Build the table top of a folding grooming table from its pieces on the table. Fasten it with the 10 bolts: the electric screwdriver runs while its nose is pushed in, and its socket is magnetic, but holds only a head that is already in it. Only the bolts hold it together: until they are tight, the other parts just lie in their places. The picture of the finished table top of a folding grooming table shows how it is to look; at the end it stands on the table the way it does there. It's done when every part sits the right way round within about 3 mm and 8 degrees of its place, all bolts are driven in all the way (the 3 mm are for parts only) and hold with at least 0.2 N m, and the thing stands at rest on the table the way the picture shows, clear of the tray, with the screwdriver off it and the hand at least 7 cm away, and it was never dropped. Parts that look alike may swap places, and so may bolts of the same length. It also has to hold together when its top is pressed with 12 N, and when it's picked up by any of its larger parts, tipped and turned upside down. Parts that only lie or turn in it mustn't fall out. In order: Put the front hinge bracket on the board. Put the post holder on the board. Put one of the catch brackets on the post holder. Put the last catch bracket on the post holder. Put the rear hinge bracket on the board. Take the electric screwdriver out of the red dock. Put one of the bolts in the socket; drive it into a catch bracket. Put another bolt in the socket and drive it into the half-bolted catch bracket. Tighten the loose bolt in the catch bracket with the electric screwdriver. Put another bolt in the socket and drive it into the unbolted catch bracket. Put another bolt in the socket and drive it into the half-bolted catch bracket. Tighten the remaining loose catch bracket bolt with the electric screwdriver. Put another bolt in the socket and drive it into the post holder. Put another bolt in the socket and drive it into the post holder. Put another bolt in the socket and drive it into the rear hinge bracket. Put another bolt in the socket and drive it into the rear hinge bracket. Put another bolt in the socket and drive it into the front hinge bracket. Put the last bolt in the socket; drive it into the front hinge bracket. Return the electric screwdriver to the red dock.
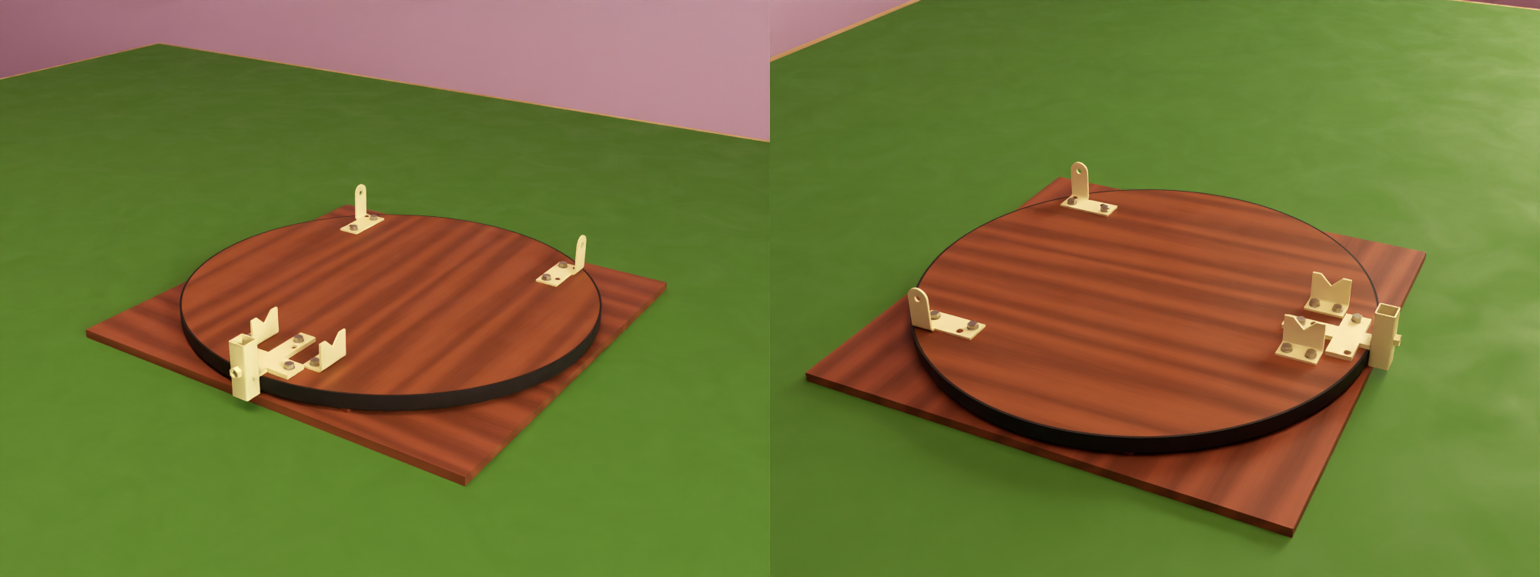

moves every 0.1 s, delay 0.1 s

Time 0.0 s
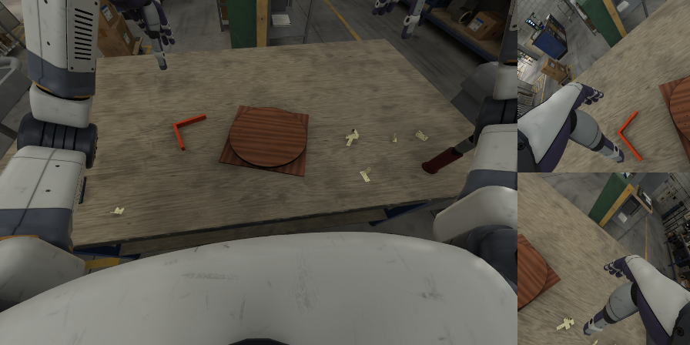C560 R574539366500600500488500599096t515488623i521606624m504606625r487607622l472604602e616554306 L446554366500600499512499401096t515512623i521394624m504394625r487393622l472396602e407566305

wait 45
Lm500502500
Li498500500m500519499r500511501l500502501
Li496500500m500544485r500542494l502524507
Li495500500m502555462r502563467l506554496
Lm502540457r503550448l507560468
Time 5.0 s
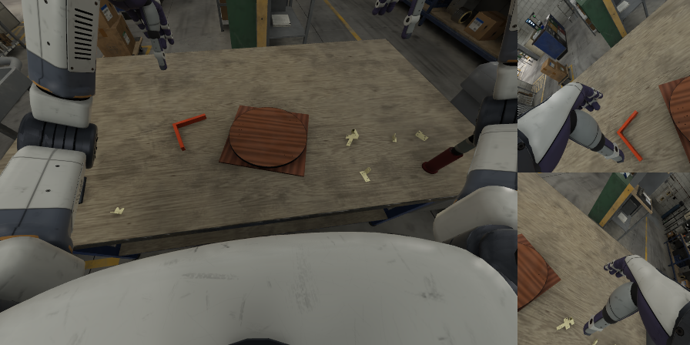C560 R574539366500600500488500599096t515488623i521606624m504606625r487607622l472604602e616554306 L446554366500600499512499401085t515512623i518395624m504429617r487424620l473412608e407566305

Li498500500m502517470l505537455
Ll501511465
Lm500501494l500500486
Lm500500495r500499495l500499494
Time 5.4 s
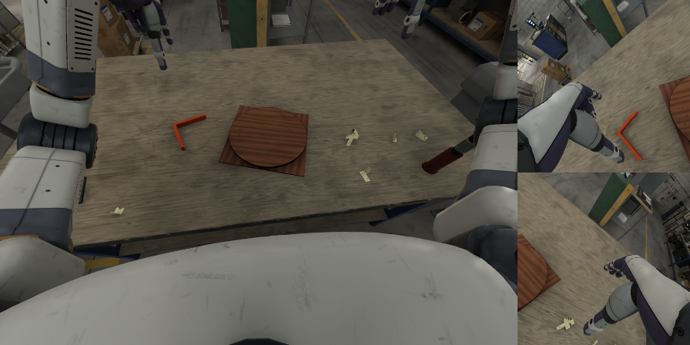C560 R574539366500600500488500599096t515488623i521606624m504606625r487607622l472604602e616554306 L446554366500600499512499401072t515512623i515395624m506457579r490461571l478462564e407566305

hold
Lr500500498
Rm500499500 Lr500500499
Ri498500500m500485500r500492501l500499501
Ri496500500m500453485r500462496l502480507
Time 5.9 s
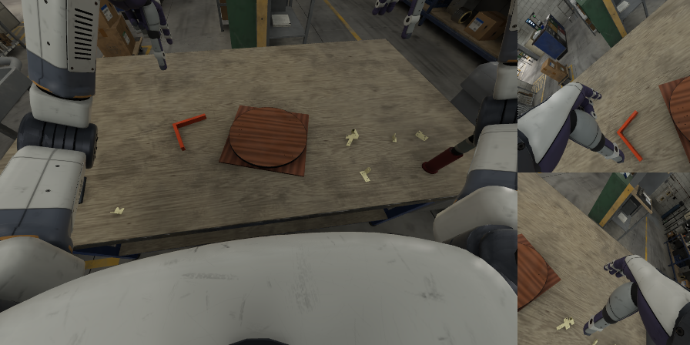C560 R574539366500600500488500599096t515488623i521606624m504606625r487607622l472604602e616554306 L446554366500600499512499401072t515512623i515394624m506457574r490460567l479461560e407566305

Ri495500500m501445465r502437471l505448498
Rm502460454r502448450l507438471
Ri498500500m502484465r502475452l505460452
Rr501496474l502488464
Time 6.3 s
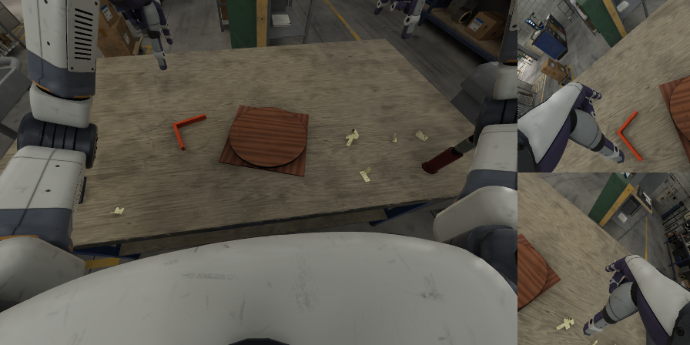C560 R574539366500600500488500599074t515488623i516604624m505548591r489544593l477551599e616554306 L446554366500600499512499401072t515512623i515394624m506457574r490460566l479461560e407566305

Rl500501483
hold
Rr500500499
Rl500500499
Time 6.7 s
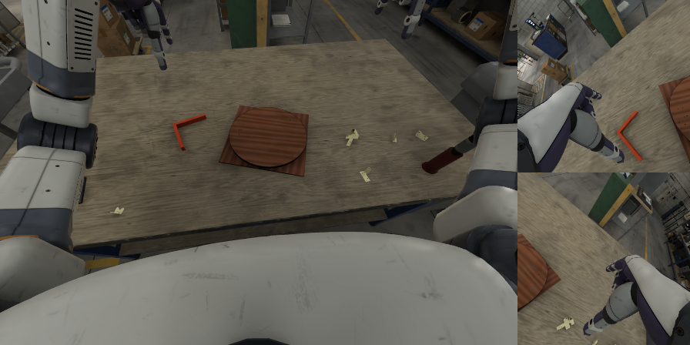C560 R574539366500600500488500599072t515488623i515605624m506544575r490540567l478539561e616554306 L446554366500600499512499401072t515512623i515394624m506457574r490460566l479461560e407566305

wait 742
L499499500
L496497499501501501500e493495497
L491495498502501503500e484490494
L486493496504502504500e476484489
L481491494504502505500e469479484
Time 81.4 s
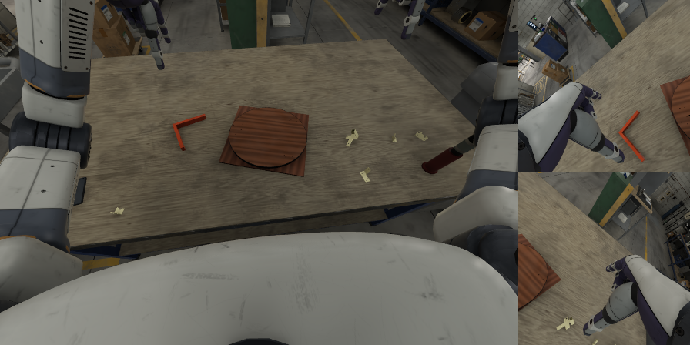C560 R574539366499600500488500599072t515488623i515606624m506544575r490540567l478539560e615554306 L445553366498600501512501401072t515512623i515394624m506457574r490460566l479461560e404564304

L476491492503502505500e464474478
L471494488502502504500e460473471
L468497485501502503500e459473465
L466501481500501501500e460474460
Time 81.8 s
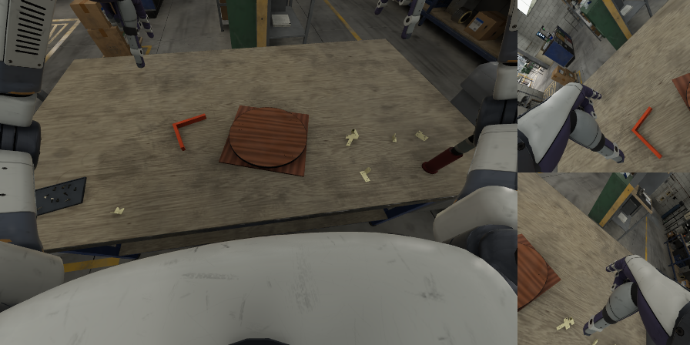C560 R574540366499600500488500599072t515488623i515606624m506544575r490540567l478539560e616554305 L435550363491599506508506401072t515512623i515394624m506457574r490460566l479461560e390555296

Re498502502 L466504478498500499500e462476456
L467507476497498497500e467480455
L470509477497498495500e473486457
L475508478497498494500e479489460
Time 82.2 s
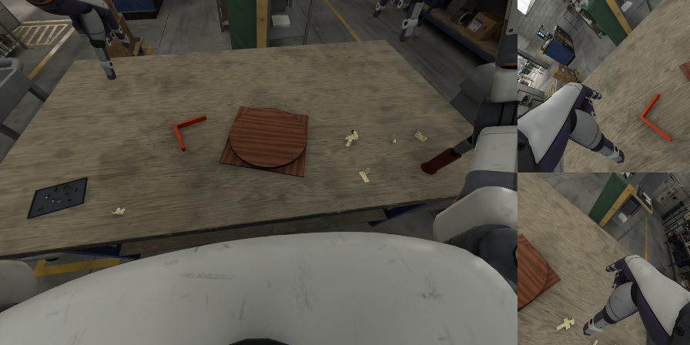C560 R574540366500600500488500599072t515488623i515606624m506544575r490540567l478539560e616555306 L421552355491600504509504400072t515512623i515394624m506457574r490460566l479461560e374545279

Re500501501 L480507481497498494500e484492467
L486506485498498495500
L492503492499498497500e494496485
L497503496
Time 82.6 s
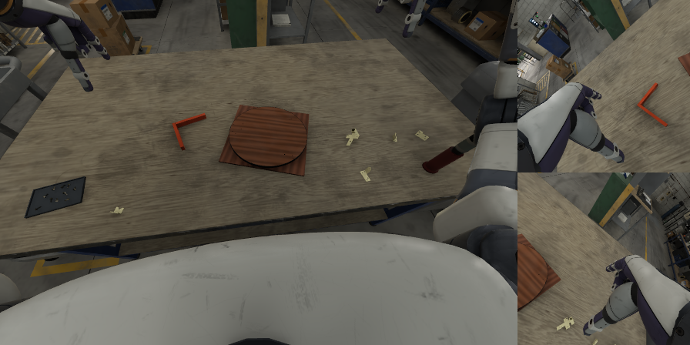C560 R574538366500600500489500599072t515488623i515606624m506544575r490540567l478539560e616553306 L413554347499600500511500401072t515512623i515394624m506457574r490460566l479461560e367541265

hold
hold
hold
hold
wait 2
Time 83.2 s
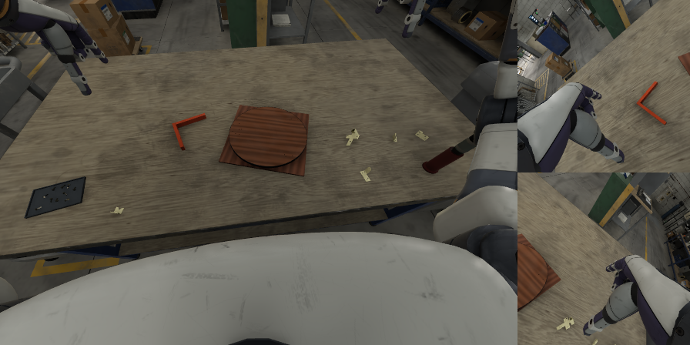C560 R574539366500600500488500599072t515488623i515606624m506544575r490540567l478539560e615553306 L412555346500600500513500401072t515512623i515394624m506457574r490460566l479461560e366540263

hold
R498500500e502498499
R494501501501500499500e504494497 Le500500500
R490502501502500498500e505491495
R486504501503499498500e508487492 Le499496499
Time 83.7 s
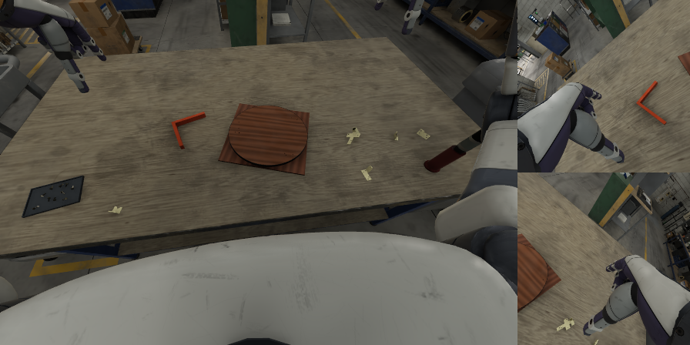C560 R573538366501600501488500599072t515488623i515606624m506544575r490540567l478539560e616552305 L412554346500600500513500401072t515512623i515394624m506457574r490460566l479461560e366541263

R484509499503499498500e511486489
R484514499e511485488 Le501504501
R484517499e512484487
R487521497499500501500e511487486 Le501504501
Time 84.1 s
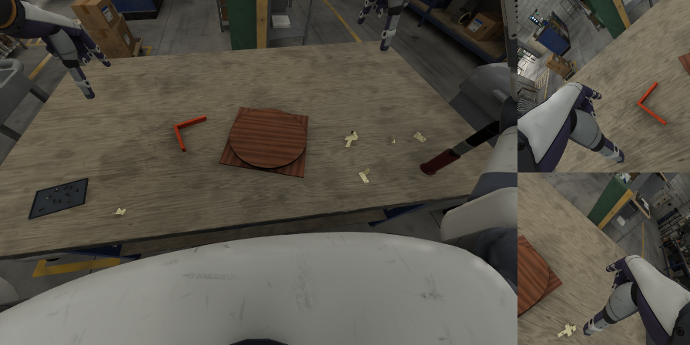C560 R566545366503600504487497599072t515488623i515606624m506544575r490540567l478539560e620548302 L412556346500600500513500401072t515512623i515394624m506457574r490460566l479461560e366541263

R489520495498500502500e511486486
R494522494498501502500e510492487
R495517495498501503500e508492489 Le500500501
R497515496
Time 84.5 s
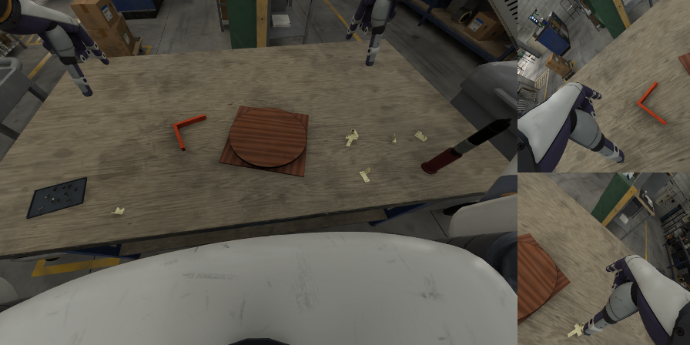C560 R562553364501600501488499599072t515488623i515606624m506544575r490540567l478539560e624543296 L412556346500600500513500401072t515512623i515394624m506457574r490460566l479461560e366541263

R499508498499500501500e503498495
hold
hold
hold
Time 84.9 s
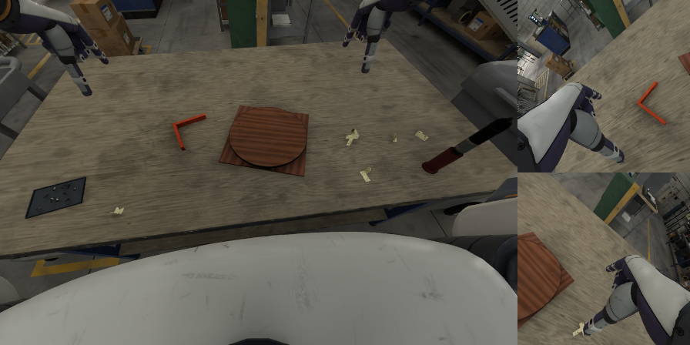C560 R562555364500600500488500599072t515488623i515606624m506544575r490540567l478539560e626541294 L412555346500600500513500401072t515512623i515394624m506457574r490460566l479461560e366541263

hold
hold
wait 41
B500500492
B500500477
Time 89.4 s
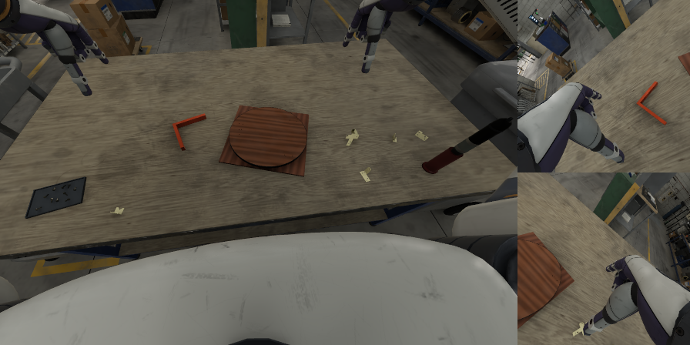C560 R562555364500600500488500599072t515488623i515606624m506544575r490540567l478539560e625541294 L412555346500600500513500401072t515512623i515394624m506457574r490460566l479461560e366541263

B500500460
B500500446
B500500437
B500500433
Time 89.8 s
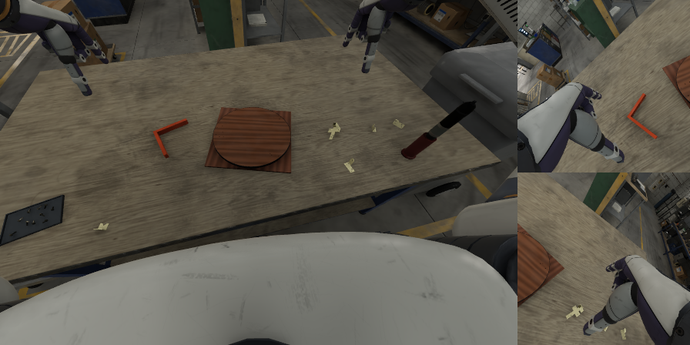C560 R562555364500600500488500599072t515488623i515606624m506544575r490540567l478539560e624541297 L412555346500600499513499401072t515512623i515394624m506457574r490460566l479461560e365541260

B500500436
B500500443
B500500454
B500500469
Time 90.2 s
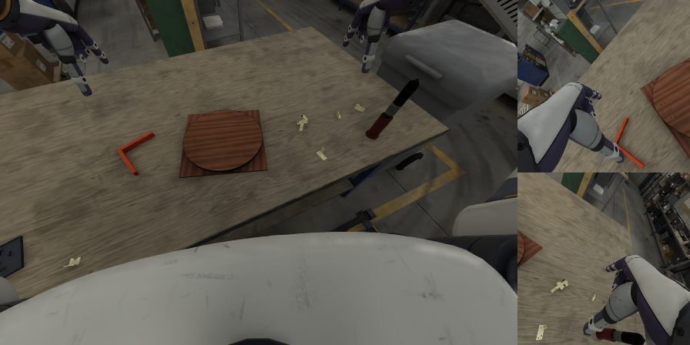C560 R562555364500600500488500599072t515488623i515606624m506544575r490540567l478539560e624541296 L412555346500600499513499401072t515512623i515394624m506457574r490460566l479461560e365541261

hold
hold
hold
hold
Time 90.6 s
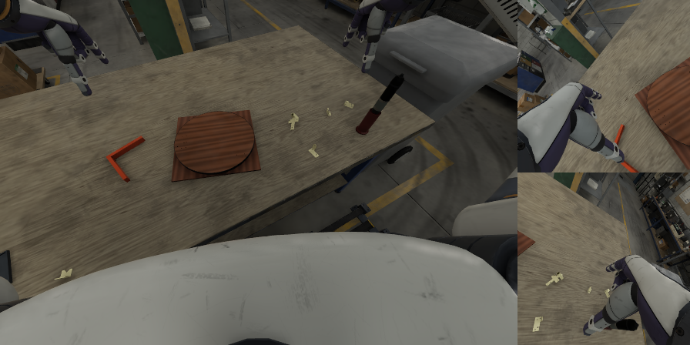C560 R562555364500600500488500599072t515488623i515606624m506544575r490540567l478539560e626541294 L412555346500600499513500401072t515512623i515394624m506457574r490460566l479461560e366541264

hold
hold
hold
hold
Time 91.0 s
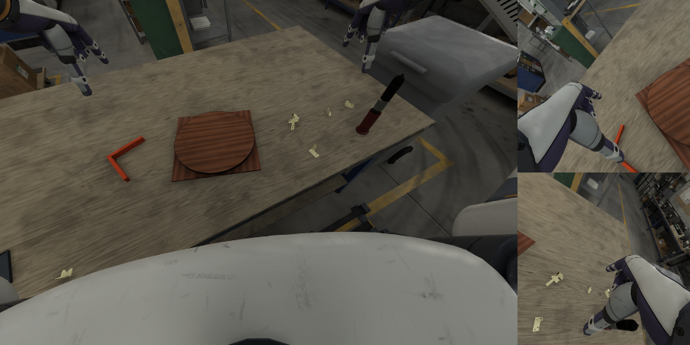C560 R562555364500600500488500599072t515488623i515606624m506544575r490540567l478539560e625541294 L412555346500600500513500401072t515512623i515394624m506457574r490460566l479461560e366541263

hold
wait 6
Rt500503501i500497501
R499505499500493500500t500507502i500494502m500500499r500501499l501500499
R497511497500485500500t500518504i500483504m500500497r500500497l501500497
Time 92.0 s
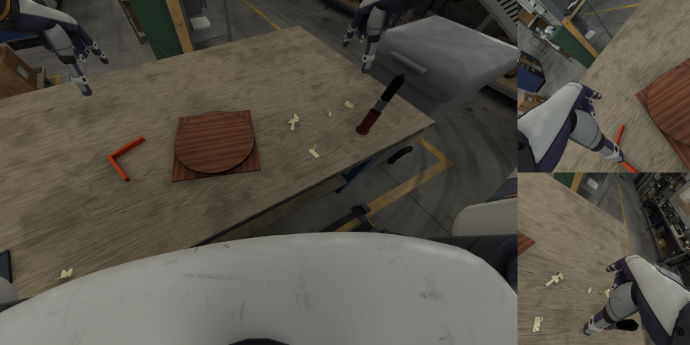C560 R562555364500600500488500599071t515488623i515605624m506544575r490540567l478539560e625541294 L412555346500600500513500401072t515512623i515394624m506457574r490460566l479461560e366541263

R496519495500476500500t501533503i501467503r500500497
R495523494500470500500t501540500i502460500m500500497r500500497l501500497
R495525494500468500500t501531497i502470497m500500497r500500497l501501497
R495526494500467501500t502526491i502477492m500500497l500500498
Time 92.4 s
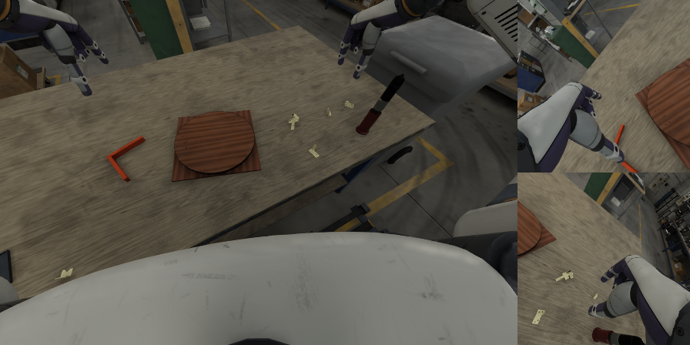C560 R560562362500600500458500591022t516521627i516571628m506544571r490540563l479539557e628545290 L412555346500600500513500401072t515512623i515394624m506457574r490460566l479461560e366541263

R495527493500466501500t501509495i501493496m500500499r500500499
R495527493500466501500t500499499i499502500m500499503r500500502l500500502
R495526494500466500500t498480503i497520503m500499505r500501504l500500504
R495526494500467500500t498484503i497518503m500500504e495507507
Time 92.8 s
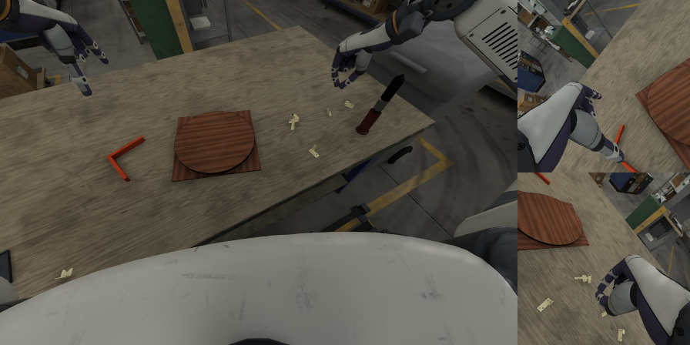C560 R557572359500600500421500562000t517540621i518554623m506544570r490540562l479539556e630549288 L412555346500600500513500401072t515512623i515394624m506457574r490460566l479461560e366541263

R495527494500466500500t499482502i499517501r500500502
R495526493500466500500t500498501i500501500r500500501l500500501
R495526493500466500500t500499500i500499500
R494526494500465500500t500507500i500496500
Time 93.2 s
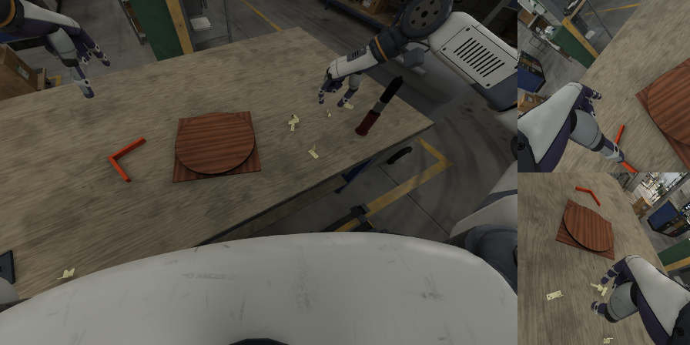C560 R555584357500600500402500519023t515521625i516574626m506544574r490540565l479539559e627555292 L412556346500600500513500401072t515512623i515394624m506457574r490460566l479461560e366542263

R494527494500465500500t500506499i500497499
R494528494500466500500t501514497i501489497m500500499r500500499l501500499e483510520
R495528494500468500500t502524492i503477493m500500497r500500497l501500497
R495526496500472500500t503530488i504472489m500500497
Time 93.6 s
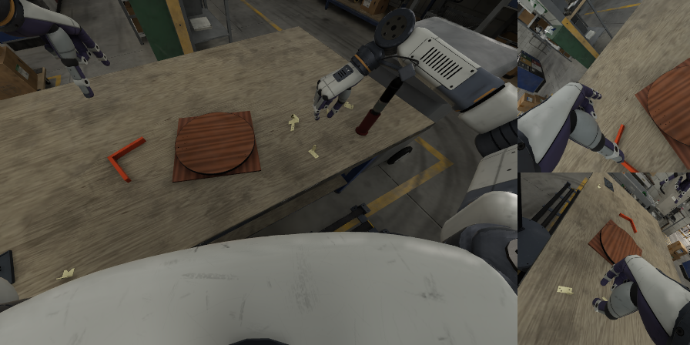C560 R553595354500600500404500470011t515529624i516567625m506544574r490540566l479539559e621559299 L412556346500600500513500401072t515512623i515394624m506457574r490460566l479461560e366542263

R497527497500480500500t503527487i504475488m500500497r500500497l501500497
R499530499500490499500t503525486i504476486m500500497r500500497l500500498
R501528499t503524487i504476487m500500497r500500497l500500498
R500522500500499500500t504522489i504478489m500500497r500500497l500500498
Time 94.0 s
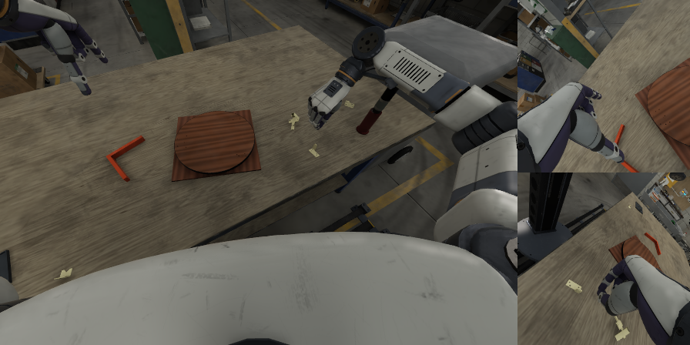C560 R552605353500600500417500444000t516545619i517553621m507544570r490540562l479539556e616563304 L412555346500600500513500401072t515512623i515394624m506457574r490460566l479461560e366541264

R500513500t504520491i504479490m500500497r500500497l500501498
R499505500t500487505i498508504m500500503r500500502l500500502
Rm500500503r499500507l500499506
Rm500500503r499502505l500499506
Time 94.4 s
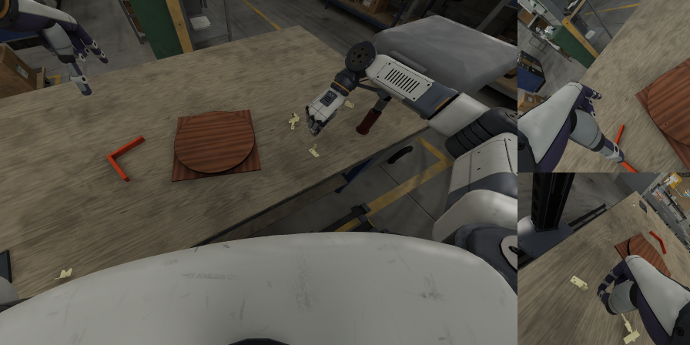C560 R551612352500600500418500443000t515544621i517554623m507544567r491540559l479540554e615565304 L412555346500600500513500401072t515512623i515394624m506457574r490460566l479461560e366541263

Rm500500502r500501504
Rm500500502r500500502
Rm500500502r500499501
Rm500500502
Rm499500502
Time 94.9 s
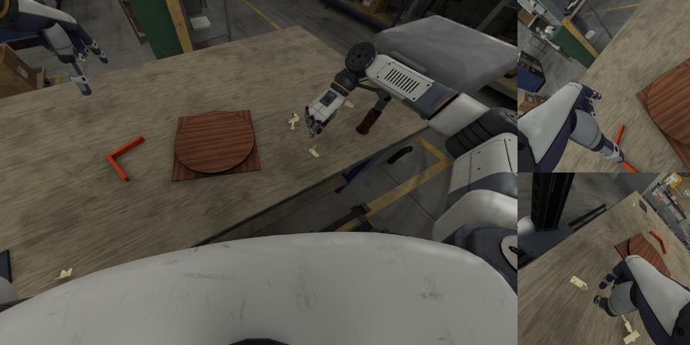C560 R551612352500600500418500443005t515532625i515561626m507544573r490540566l478539560e615565304 L412555346500600500513500401072t515512623i515394624m506457574r490460566l479461560e366541264

hold
Rm500500501
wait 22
R501504497
R503511491500501500500
R505516487e510501489
R505518485
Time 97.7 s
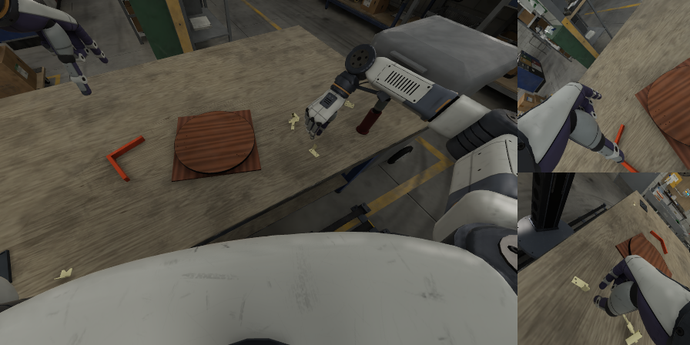C560 R552613351500600500417500444005t515532625i516561626m506543574r490540566l478539560e617566302 L412555346500600500513500401072t515512623i515394624m506457574r490460566l479461560e366541263

R504517488
R502516494
R501512499
R500507500
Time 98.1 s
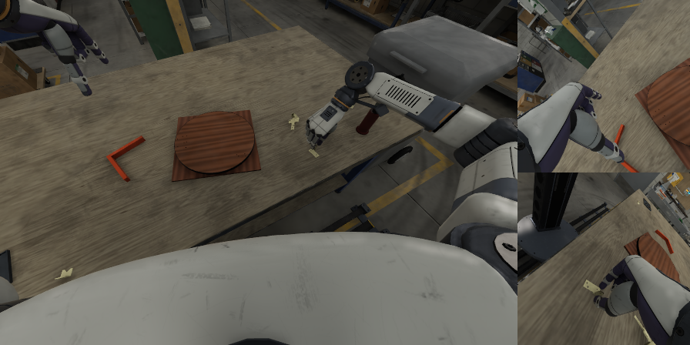C560 R553621346500600500417500444005t515532625i516561626m506543574r490540566l478539560e619567299 L412555346500600500513500401072t515512623i515394624m506457574r490460566l479461560e366541264

hold
hold
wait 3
Rt500506500i501494500
hold
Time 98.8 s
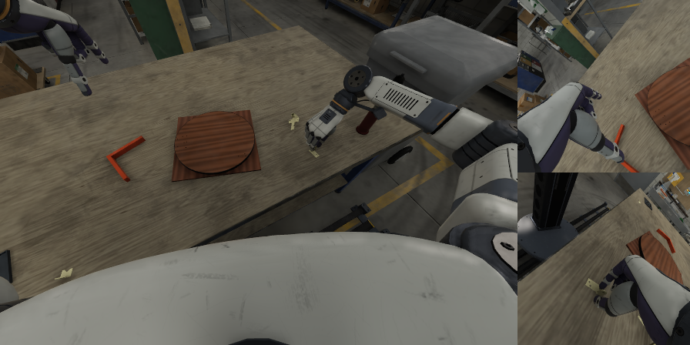C560 R553622346500600500417500444005t515532625i516561626m506543574r490540566l478539560e619568299 L412555346500600500513500401072t515512623i515394624m506457574r490460566l479461560e366541263

Rt500506500i501493500
Rt500506500i501494500
Rt500505499i500495499
Rt500506498i500493498l500500499
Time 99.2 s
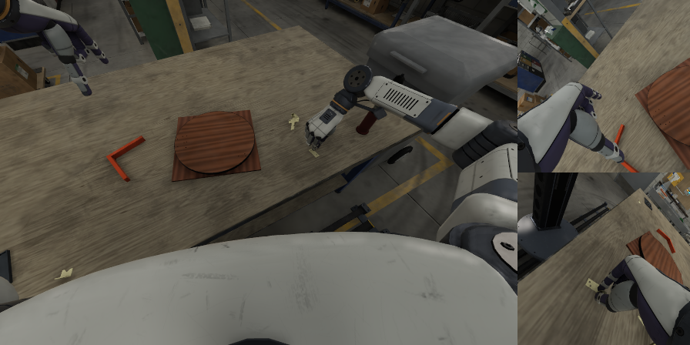C560 R553622346500600500417500444000t515539625i517554626m506543574r490540566l478539560e619568299 L412555346500600500513500401072t515512623i515394624m506457574r490460566l479461560e366541263

Rt501509497i501491497m500500497r500500497l501500497
Rt501510496i501493497
Rm500500497r500500497l501501497
Rt501510497m500500497r500500497l501501497
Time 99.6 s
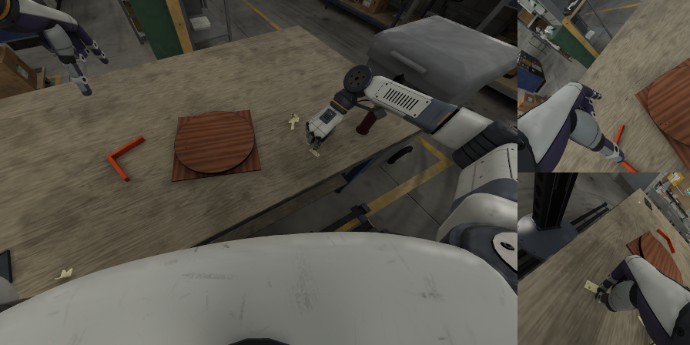C560 R553622346500600500417500444000t515539625i517551625m506544572r490540564l479539557e619568299 L412555346500600500513500401072t515512623i515394624m506457574r490460566l479461560e366541263

Rt501510497i501495498m500500497
Ri501496498m500500497r500500497l500500498
Rm500500497r500501497l500500498
Rm500500497
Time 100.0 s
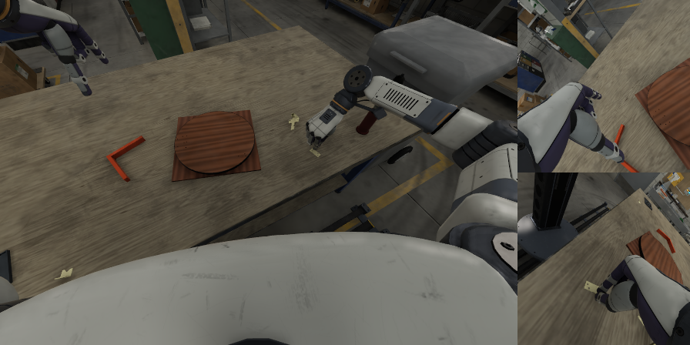C560 R553622346500600500417500444000t515538625i517550625m507544568r490540560l479540554e619568299 L412555346500600500513500401072t515512623i515394624m506457574r490460566l479461560e366541263

Rm500500497r500501498l500501498
Rm500501498r500501498
R500498500l500501499
R500488501t502511497m500501499r500501499
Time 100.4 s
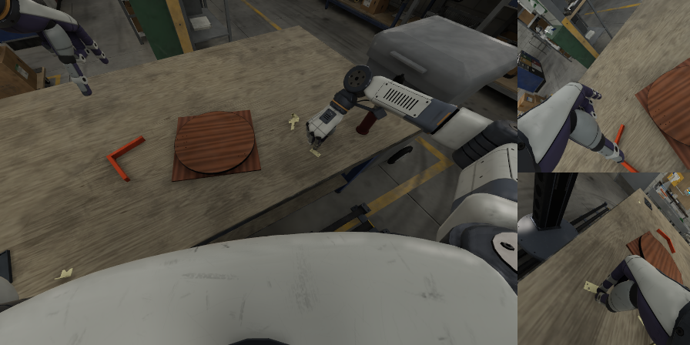C560 R553622346500600500417500444000t515538625i517550625m507544564r490541557l479541552e619568299 L412555346500600500513500401072t515512623i515394624m506457574r490460566l479461560e366541263

R500476501500501500500l500501500
R501466504500507500500
R501464506500515500500
R501472509500524500500
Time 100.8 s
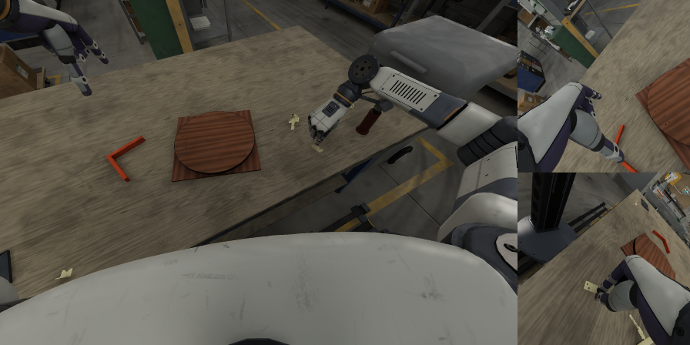C560 R554614347500600500415500447000t515539625i517550625m506545563r490542557l478542552e620565298 L412555346500600500513500401072t515512623i515394624m506457574r490460566l479461560e366541263

R502483512500530500500e513489487
R503490514500533500500
R503492513500533500500
R502492513500533500500
